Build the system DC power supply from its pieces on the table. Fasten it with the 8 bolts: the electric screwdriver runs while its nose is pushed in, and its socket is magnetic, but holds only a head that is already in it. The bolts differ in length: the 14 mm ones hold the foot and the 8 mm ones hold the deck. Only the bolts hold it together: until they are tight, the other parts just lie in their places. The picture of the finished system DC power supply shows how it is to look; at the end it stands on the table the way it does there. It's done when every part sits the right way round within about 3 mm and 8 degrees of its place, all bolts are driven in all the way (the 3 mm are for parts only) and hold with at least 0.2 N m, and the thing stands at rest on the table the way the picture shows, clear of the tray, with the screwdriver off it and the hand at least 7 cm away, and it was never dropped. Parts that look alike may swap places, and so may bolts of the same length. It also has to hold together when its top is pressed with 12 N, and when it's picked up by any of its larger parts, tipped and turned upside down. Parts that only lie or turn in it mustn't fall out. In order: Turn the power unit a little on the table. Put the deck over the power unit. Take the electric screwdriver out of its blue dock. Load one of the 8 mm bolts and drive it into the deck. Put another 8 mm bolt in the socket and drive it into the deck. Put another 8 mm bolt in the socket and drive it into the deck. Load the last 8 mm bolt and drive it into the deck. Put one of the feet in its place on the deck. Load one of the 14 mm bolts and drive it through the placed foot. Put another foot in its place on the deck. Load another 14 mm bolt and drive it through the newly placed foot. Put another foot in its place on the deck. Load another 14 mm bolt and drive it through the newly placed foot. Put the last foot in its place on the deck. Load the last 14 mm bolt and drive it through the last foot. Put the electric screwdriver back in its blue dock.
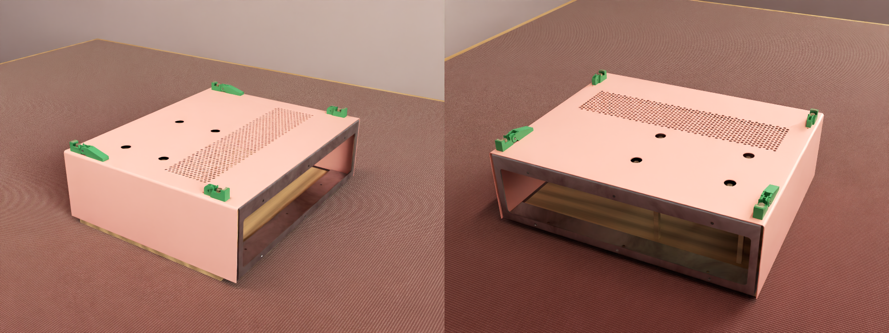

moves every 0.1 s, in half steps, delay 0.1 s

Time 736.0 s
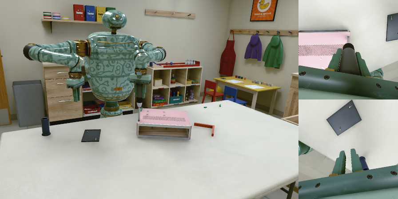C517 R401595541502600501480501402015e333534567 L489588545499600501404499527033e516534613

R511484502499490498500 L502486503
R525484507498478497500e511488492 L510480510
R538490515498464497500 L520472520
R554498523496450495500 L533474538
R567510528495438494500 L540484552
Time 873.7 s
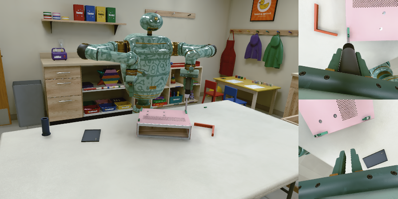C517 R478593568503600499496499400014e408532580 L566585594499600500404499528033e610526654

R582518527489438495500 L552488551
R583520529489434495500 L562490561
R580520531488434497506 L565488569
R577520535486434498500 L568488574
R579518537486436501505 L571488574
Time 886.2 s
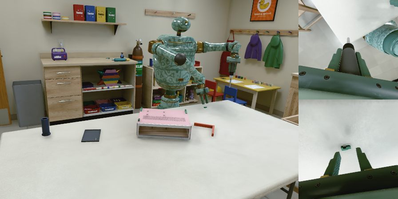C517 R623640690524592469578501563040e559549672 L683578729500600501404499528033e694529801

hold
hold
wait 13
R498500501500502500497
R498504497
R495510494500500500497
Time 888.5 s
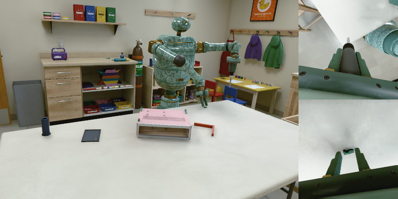C517 R622645688524592469578501563034e558553673 L683578729500600501404499528033e694529801

R500508500
hold
hold
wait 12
R500500500500500500494
hold
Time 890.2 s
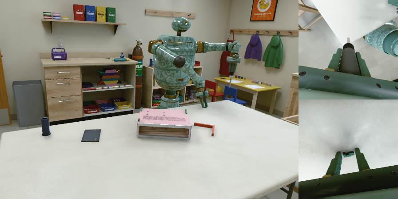C517 R622647688524592469578501563028e558554673 L683578729500600501404499528033e694529801

hold
R498500501500500500472
hold
hold
hold
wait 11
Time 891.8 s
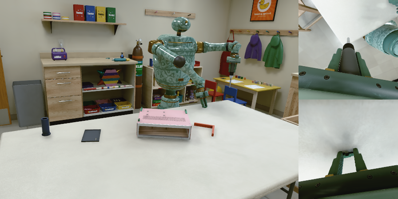C517 R622647688524592469578501563026e558554673 L683578729500600501404499528033e694529801

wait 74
R498498501
R498492501
R499484498502500499500
R493474493507506493500
R482470486513514488500
R466470473524522482500
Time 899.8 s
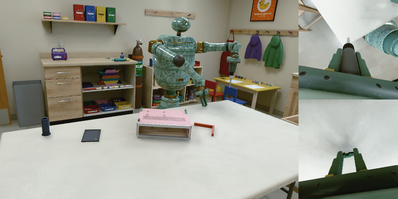C517 R620642686527592472581494559026e554551669 L683578729500600501404499528033e694529801

R453470462534530475500e384510439
R441468454542538469500
R435468451548542470500
R434468449550542471500
R434470449553540474500
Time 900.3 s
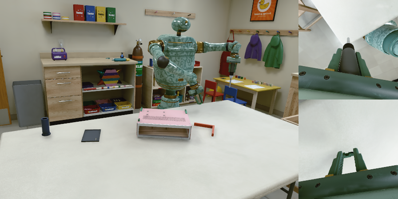C517 R605633674544590495588458520026e518554656 L683578729500600501404499528033e694529801

R433472445555538477500
R430470442558538480500
R429470443559538482500
R429468443560536484500
R429470440561534488500
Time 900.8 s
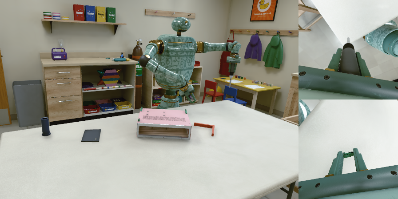C517 R586625658561576520577447464026e488553659 L683578729500600501404499528033e694529801

R431470439563532489500
R433468442565530490500
R434466444566528492500
R435466448565524495500
R440468455561520495500
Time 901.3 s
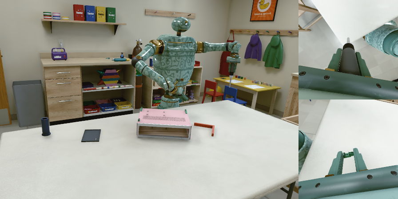C517 R568617642574554540559477423026e478556664 L683578729500600501404499528033e694529801

R454476464549516496500
R470486475536510499500
R483496487522506499500
R493502493510502500500
hold
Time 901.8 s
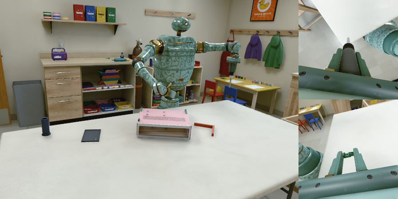C517 R560615636579540547552500414026e480558664 L683578729500600501404499528033e694529801

hold
hold
hold
R498500501
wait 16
B501496500
B504488500
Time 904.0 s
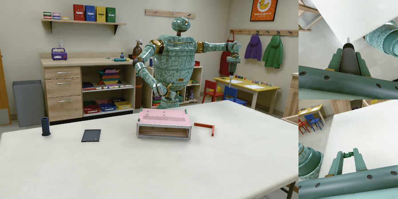C517 R560615636578540547552500414026e480559663 L683578729500600501404499528033e693529801

B507478500
B510468500
B513459499
B516452499
B518446500
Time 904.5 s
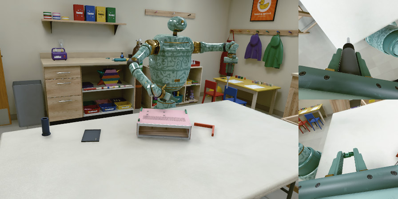C517 R547615622578540547552500414026e466559650 L669578715500600501404499528033e680529787

B519441500
B520437499
B521434499
B522433500
B522434500
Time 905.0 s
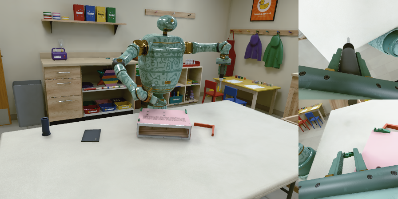C517 R522615596579540547551500414026e442559624 L645578689500600501404499528033e656529761

B521437499
B519441499
B517446499
B515452500
B513460500
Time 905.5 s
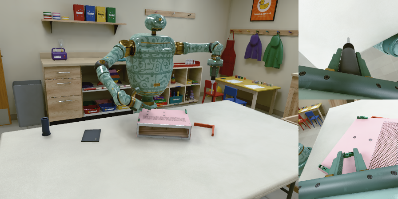C517 R500615573579540547551500414026e420559602 L623578666500600501404500528033e634529738

B510469500
B507478499
B504488499
hold
hold
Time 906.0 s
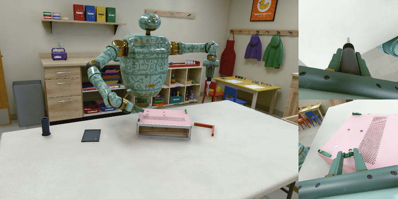C517 R492615566579540547551500414026e412559594 L615578658500600501404500528033e627529730

hold
hold
hold
hold
hold
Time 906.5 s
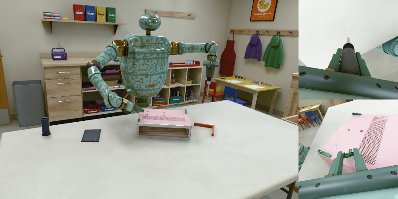C517 R492615566579540547551500414026e412559594 L615578658500600501404499528033e627529730

hold
hold
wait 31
R497506500
R496514498
R496520498
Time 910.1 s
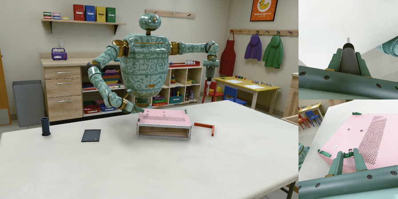C517 R492617566579540547551500414026e413559594 L616578658500600501404499528033e627529730

R493524497
R494522499
R497514500
R500506500
hold
